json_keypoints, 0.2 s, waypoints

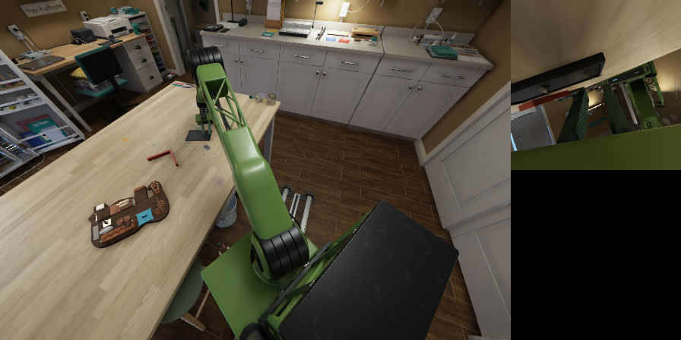R 813 -161 30, -77 48 -42, -57 -82 11, 26. Base. Camera -2 145 710, 48 -41 -78, -65 -76 0
{"arm": {"points": [905.3, -218.5, 80.6, 826.1, -142.1, 27.5, 799.8, -180.1, 32.5]}, "base": [0.0, 0.0, 0.000]}

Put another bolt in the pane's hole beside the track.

{"arm": {"points": [905.1, -218.7, 66.8, 821.4, -148.8, 14.4, 804.4, -173.3, 17.6]}, "base": [-0.1, 0.2, 0.000]}
